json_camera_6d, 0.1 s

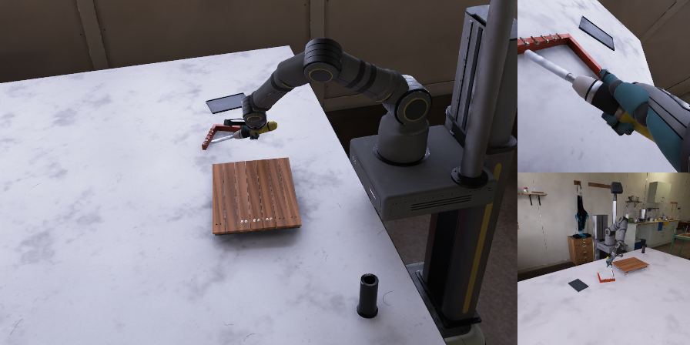R -16 -91 1817, -3 81 58, 16 -57 81, 0, tips 57 80 65, 18 26 64, 4 24 53. Base. Camera 1802, -6 -80 -59
{"arm": {"position": [-0.016, -0.091, 1.817], "rotation": [-0.986, -0.119, 0.114, 0.162, -0.570, 0.806], "gripper": 0.000, "thumb": [0.057, 0.080, 0.065], "index": [0.018, 0.026, 0.064], "middle": [0.004, 0.024, 0.053]}, "base": [0.000, 0.000, 0.000]}

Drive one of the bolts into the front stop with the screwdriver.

{"arm": {"position": [-0.017, -0.090, 1.817], "rotation": [-0.987, -0.120, 0.111, 0.160, -0.570, 0.806], "gripper": 0.000, "thumb": [0.054, 0.080, 0.067], "index": [0.018, 0.025, 0.058], "middle": [0.004, 0.027, 0.049]}, "base": [0.000, 0.000, 0.000]}
